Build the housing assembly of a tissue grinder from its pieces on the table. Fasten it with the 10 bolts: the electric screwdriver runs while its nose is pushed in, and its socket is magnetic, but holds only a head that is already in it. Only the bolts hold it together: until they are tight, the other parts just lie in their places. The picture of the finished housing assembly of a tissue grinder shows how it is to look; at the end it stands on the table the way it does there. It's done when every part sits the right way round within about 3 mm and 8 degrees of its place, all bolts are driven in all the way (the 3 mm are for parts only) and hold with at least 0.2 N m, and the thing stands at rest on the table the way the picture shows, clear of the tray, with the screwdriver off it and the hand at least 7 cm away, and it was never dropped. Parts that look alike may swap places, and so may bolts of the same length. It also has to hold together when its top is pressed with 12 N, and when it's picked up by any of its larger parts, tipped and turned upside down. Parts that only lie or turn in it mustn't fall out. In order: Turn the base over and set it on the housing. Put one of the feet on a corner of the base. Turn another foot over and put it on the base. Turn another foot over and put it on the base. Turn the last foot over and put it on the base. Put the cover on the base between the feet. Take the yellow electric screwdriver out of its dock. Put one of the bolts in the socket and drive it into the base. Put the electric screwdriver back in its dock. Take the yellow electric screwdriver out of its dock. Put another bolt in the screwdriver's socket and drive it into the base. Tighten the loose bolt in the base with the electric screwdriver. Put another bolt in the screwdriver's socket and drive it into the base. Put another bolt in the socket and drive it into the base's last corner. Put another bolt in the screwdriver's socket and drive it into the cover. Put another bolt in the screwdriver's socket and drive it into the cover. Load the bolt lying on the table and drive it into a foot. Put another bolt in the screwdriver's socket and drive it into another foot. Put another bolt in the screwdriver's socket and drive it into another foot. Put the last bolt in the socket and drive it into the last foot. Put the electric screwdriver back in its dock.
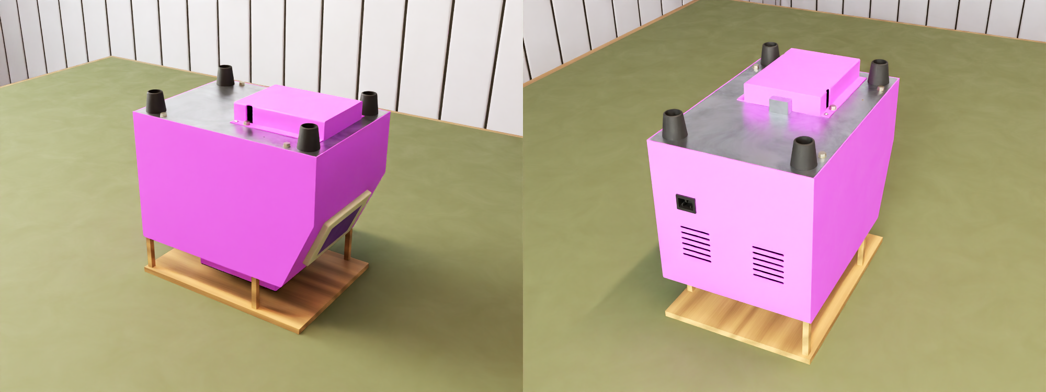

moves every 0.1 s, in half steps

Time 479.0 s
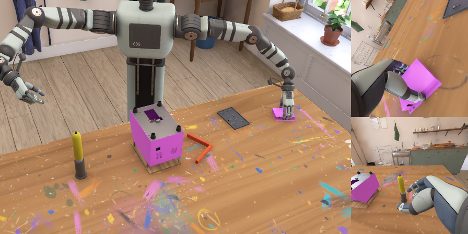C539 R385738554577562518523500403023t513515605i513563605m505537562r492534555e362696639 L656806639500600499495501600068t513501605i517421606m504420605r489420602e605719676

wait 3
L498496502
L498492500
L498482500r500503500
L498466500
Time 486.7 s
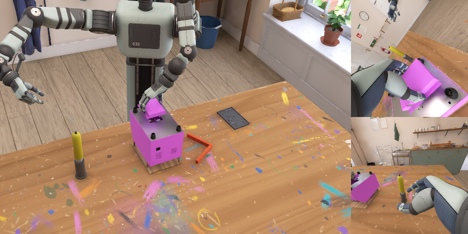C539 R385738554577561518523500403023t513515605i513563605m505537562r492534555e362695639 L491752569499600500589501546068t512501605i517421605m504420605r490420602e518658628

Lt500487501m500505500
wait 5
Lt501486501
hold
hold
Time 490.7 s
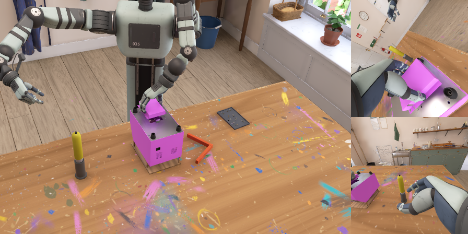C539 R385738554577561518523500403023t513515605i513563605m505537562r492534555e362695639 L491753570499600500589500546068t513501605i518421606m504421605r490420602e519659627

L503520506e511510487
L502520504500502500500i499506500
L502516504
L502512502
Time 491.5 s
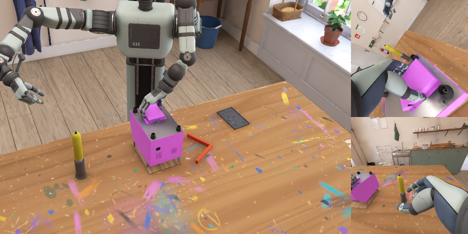C539 R385738554577561518523500403023t513515605i513563605m505537562r492534555e362695639 L491759570500600500589500545068t513501605i517421605m504421605r490420602e520661624

L502504504
Lr500503500
Lt501486500i500507501r500501500
Lm500504500r500501500
Li500507500
Lr500502500
hold
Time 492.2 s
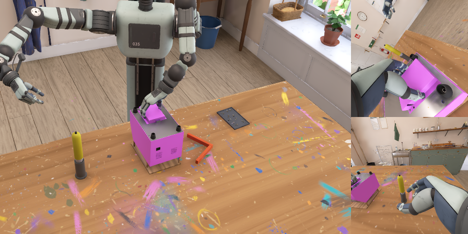C539 R385738554577561518523500403023t513515605i513563605m505537562r492534555e362695639 L491760570500600500589500545063t513498605i517423605m504422605r490421602e520662624

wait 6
Lt500487500
hold
Lt500492500i500504500m500502500r500501500
Lt500499500i500501500m500501500r500501500
Lt500501500i500499500m500499500r500499500
hold
Lt500500501i500499500m500499500r500498500
Lt500501500i500499500m500498500r500498500
Lt500504500i500496500m500496500r500496500
Lt500508499i500495500m500492500r500493500
Li500496500m500493500
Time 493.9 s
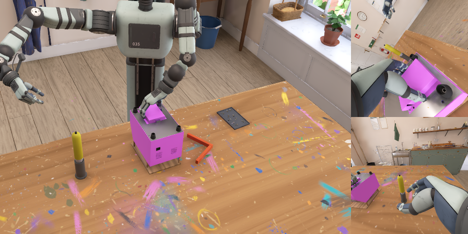C539 R385738554577561518523500403023t513515605i513563605m505537562r492534555e362695639 L491760570500600500589500545074t512504605i517417605m504417605r490416602e520662624

Li500495500r500496500
hold
Lt500501500
hold
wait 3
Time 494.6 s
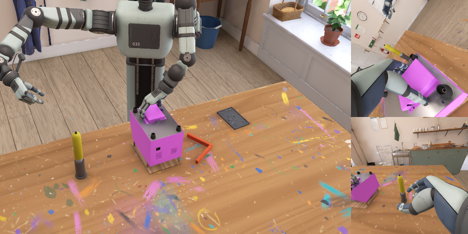C539 R385738554577561518523500403023t513515605i513563605m505537562r492534555e362695639 L491760570500600500589500545081t512509604i518413605m504413605r489412602e520662624

L502494502
L502484502
L502468502
L502448502
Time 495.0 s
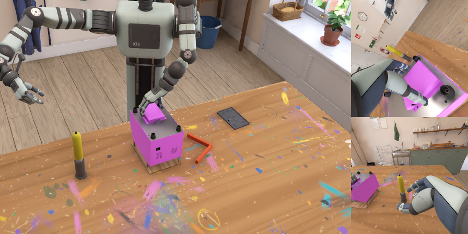C539 R385738554577561518523500403023t513515605i513563605m505537562r492534555e362695639 L492755570500600500589500545081t512508604i518413605m504413605r489412602e520660626

L502438502
L502446504
L502462504
L502480502
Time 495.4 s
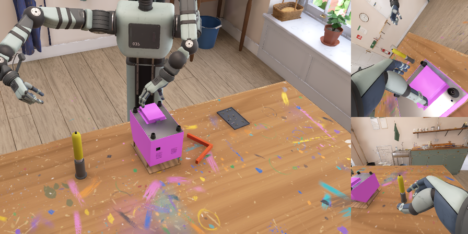C539 R385738554577561518523500403023t513515605i513563605m505537562r492534555e362695639 L492745570500600499589500545081t512508604i518413605m504413605r489412602e521655631

hold
hold
hold
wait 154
Rt500497500i500505501m499500504r500500502
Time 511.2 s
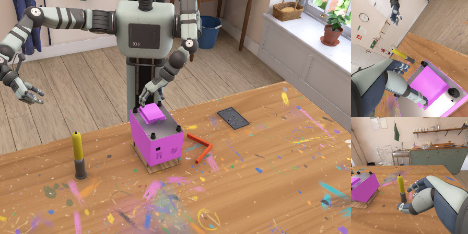C539 R385738554577561518523500403023t513514605i513564605m505537562r492534555e362695639 L492745570500600500589500545081t512508604i518413605m504413605r489412602e522655632

Rt499489501i501512502m499503519r499499514
Rt500481500i503520500m498522536r498511535
Rt500479498i504519498m498542536r497536544
Ri504513498m499548522r498557530
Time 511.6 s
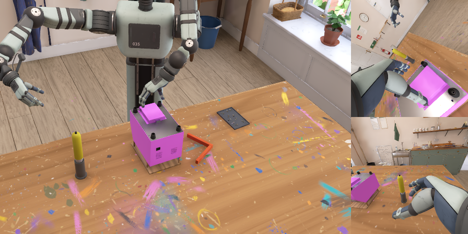C539 R385738554577561518523500403060t513497605i516583606m503556599r490544592e362695639 L492745570500600500589500545081t512508604i518413605m504413605r489412602e522655632

Rm500529506r500541511
Rm501515500
Rm500506499r500508498
Rt500499500
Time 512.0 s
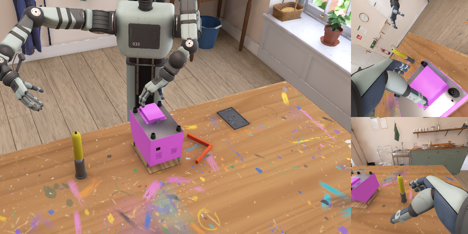C539 R385738554577561518523500403081t513490603i518587605m503589605r490588603e362695639 L492745570500600500589500545081t512508604i518413605m504413605r489412602e522655632

hold
hold
hold
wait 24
R504500502t500503501i500498500m500497500r500497500 L506498501
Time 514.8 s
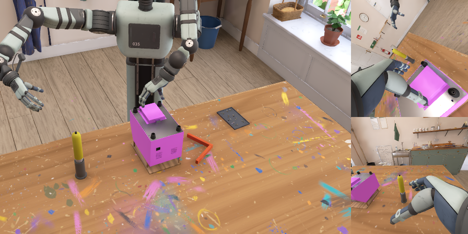C539 R385738554577561518523500403081t513489603i518587605m503589605r489590602e362695639 L492745570500600500589500545081t512508604i518413605m504413605r489412602e522655632

R508504499500502498500m500499500r500496500 L516498498502496502500
R512510495501506494500t500506502i500497501m500498501r500497500 L532496497509490505500
R517518488503510488500t500506501i500499500m500498500 L551496492513484509500
R522528482502514484500t500505501m500497500 L571494488517478512500
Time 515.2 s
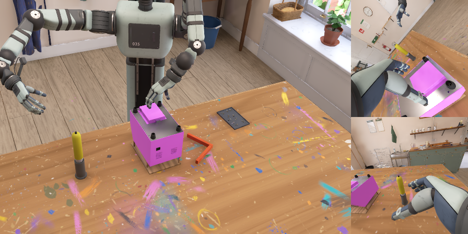C539 R387742551582556514518500402076t513496605i518582606m503586605r489586602e362698638 L499744568495600506585501552081t512508604i518413605m504413605r489412602e527655630

R527536475502518480500t500498500i500503499m500499500 L587494487522474516500
R531540472502520478500 L597494486524472518500
R531540472502520478500 L599492485524470520500
R531540474500520478500 L599492485522470522500
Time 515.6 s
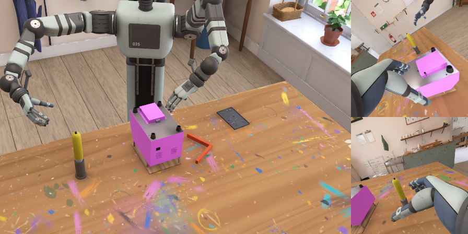C539 R394750544591542503503499400080t513493604i518585605m503586605r489586602e361707636 L519743565478595521572501570081t512508604i518413605m504413605r489412602e545659628

R531540474500520478500 L599492487520470522500
R531542472500518478500 L599492487518470522500
R531544472497518476500 L599492487519470524500
R531544472497520476500 L599494487517470524500
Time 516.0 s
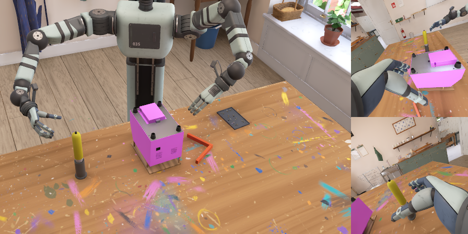C539 R399758539596528492491499400080t513493604i518585605m503586605r489586602e364718632 L537741562460588527556501583081t512508604i518413605m504413605r489412602e565667629

R533542474498520478500 L599494487515470527500
R533540474496520478500 L597492488513470527500
R533540472494520479500 L597492488513470527500
R531538472494518479500 L591492486511472527500
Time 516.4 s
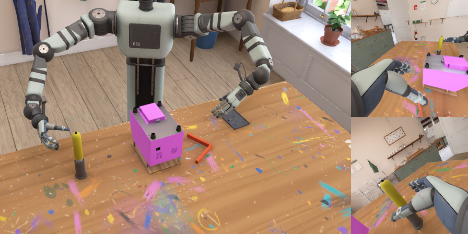C539 R407768531596509475475499403080t513493604i518585605m503586605r489586602e369731628 L560739559435573523534500594081t512508604i518413605m504413605r489412602e582681633

R528536477494518481500 L583494489509474525500
R522528482496514484500 L566496493504478520500
R513518489497510490500 L544496499503486514500
R506510495497506494500 L524496501501492508500
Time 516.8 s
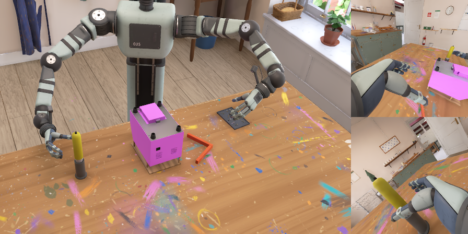C539 R411773527594499467467499406080t513493604i518585605m503586605r489586602e377741625 L573738557423562516521500598081t512508604i518413605m504413605r489412602e591694637

L508496501500496504500
R500500502
L496498502
hold
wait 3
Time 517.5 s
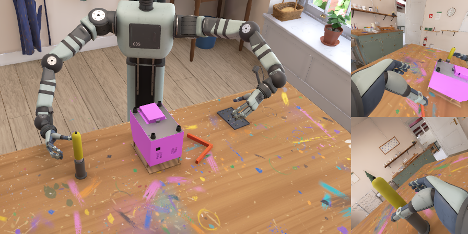C539 R412774526594498466466499406080t513493604i518585605m503586605r489586602e378742625 L574738556422561515520500598081t512508604i518413605m504413605r489412602e592696638

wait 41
R502498502
R510496499
R521496494
R539496486
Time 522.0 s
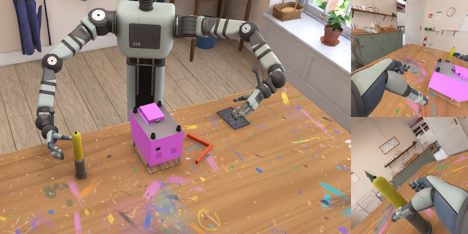C539 R414773525594498466466499406080t513493604i518585605m503586605r489586602e379742624 L574738556422561515520500598081t512508604i518413605m504413605r489412602e592695638

R554498480
R562498479
R562500479
R554498482
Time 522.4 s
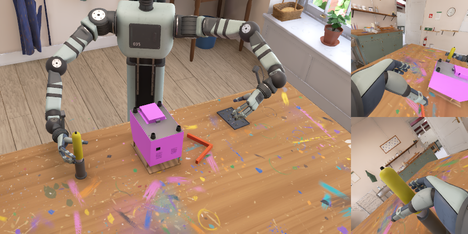C539 R426774521594498466466499406080t513493604i518585605m503586605r489586602e385743619 L574738556422561515520500598081t512508604i518413605m504413605r489412602e592695638

R543498487
R529496493
R518496496
R510498499
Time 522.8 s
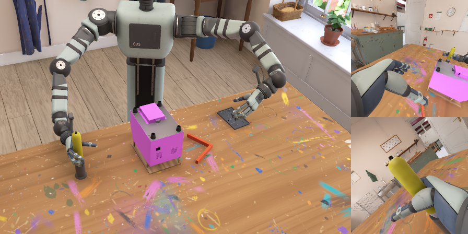C539 R434773518594498466466499406080t513493604i518585605m503586605r489586602e389743617 L574738556422561515520500598081t512508604i518413605m504413605r489412602e592695638

hold
hold
Ri500498500m500499500r500498500
Rt500503500i500495500m500496500r500495500
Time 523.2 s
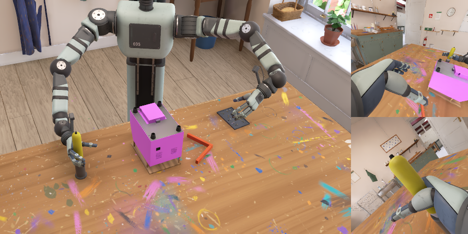C539 R434773518594498466466499406079t513493604i518585605m503586605r489586602e389743617 L574738556422561515520500598081t512508604i518413605m504413605r489412602e592695638

Rt500504500r500495500
Rt500504500i500496500m500496500r500495500
Rt500504500i500496500m500495500r500495500
Rt500504500i500496500r500495500
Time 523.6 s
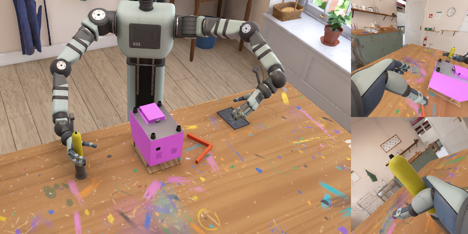C539 R434773518594498466466499406070t513498605i518579605m503581605r489580602e389743617 L574738556422561515520500598081t512508604i518413605m504413605r489412602e592695638

Rt500504500i500496500m500495500r500495500
Rt500504500i500496500m500495500r500495500
Rt500504500i500496500m500495500r500495500
Rt500504500i500496500m500495500r500495500
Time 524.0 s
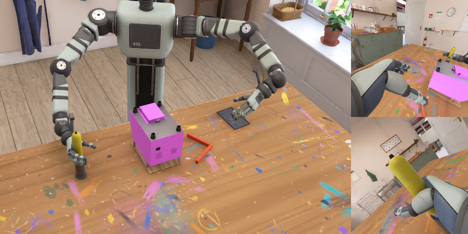C539 R434773518594498466466499406059t513503605i518574605m503575605r490573602e389743617 L574738556422561515520500598081t512508604i518413605m504413605r489412602e592695638

Rt500504500i500496500m500495500r500495500
Rt500504500i500495500m500495500r500495500
Rt500504500i500495500m500495500r500495500
Rt500504500i500495500m500495500r500495500
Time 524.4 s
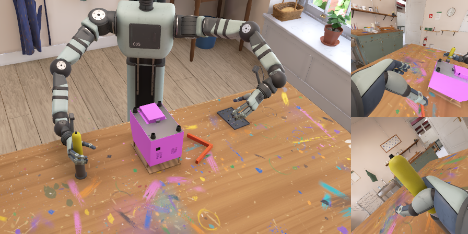C539 R434773518594498466466499406047t513508605i518568605m503568606r490566602e389743617 L574738556422561515520500598081t512508604i518413605m504413605r489412602e592695638

Rt500504500i500495500m500495500r500495500
Rt500504500i500495500m500495500r500495500
Rt500504500i500495500m500495500r500495500
Rt500505500i500494500m500494500r500495500
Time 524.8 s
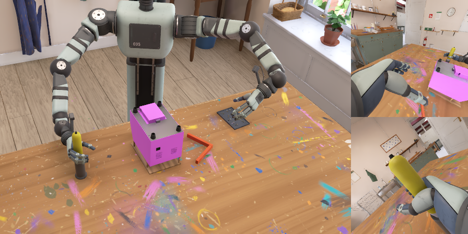C539 R434773518594498466466499406038t513512605i518562605m503563606r490561602e389743617 L574738556422561515520500598081t512508604i518413605m504413605r489412602e592695638

Rt500505500i500494500m500494500r500495500
Rt500505500i500494500m500494500r500495500
Rt500505500i500494500m500494500r500495500
Rt500505500i500494500m500494500r500495500
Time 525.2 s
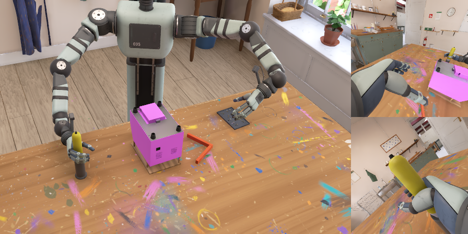C539 R434773518594498466466499406023t513519605i517554606m503554606r490554602e389743617 L574738556422561515520500598081t512508604i518413605m504413605r489412602e592695638

Rt500506500i500494500m500494500r500495500
Rt500506500i500494500m500494500r500495500
Rt500506500i500494500m500494500r500495500
Rt499500500i500497500m500494500r500495500
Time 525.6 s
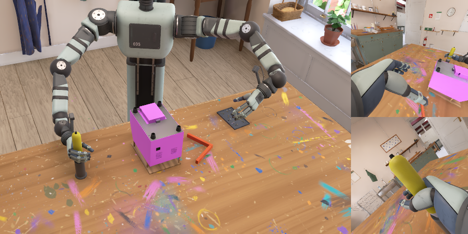C539 R434773518594498466466499406010t513525605i518547606m503547606r490547602e389743617 L574738556422561515520500598081t512508604i518413605m504413605r489412602e592695638

Rt500503499i500497499m500499499r500494500
Rt501517494i499490495m500497497r500495500
Rt504531486i499483491m501494495r500496500
Rt505533482i499481490m501491495
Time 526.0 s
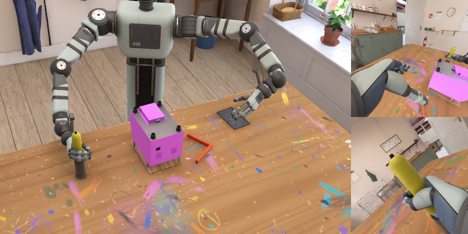C539 R434773518594498466466499406000t513535601i517542604m504542603r489541602e389743617 L574738556422561515520500598081t512508604i518413605m504413605r489412602e592695638

Rt504524486i499482490m500494497
Ri499479488m500494497r500498499
Rt504521489i498478488m500493497r501493496
hold
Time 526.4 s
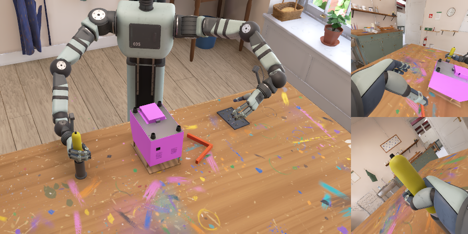C539 R434773518594498466466499406000t512539600i518542604m504540603r489538601e389743617 L574738556422561515520500598081t512508604i518413605m504413605r489412602e592695638

Rt505521488i498478488r501496498
Rt505523487m500493497r500500501
Ri497477487
Rm499493496
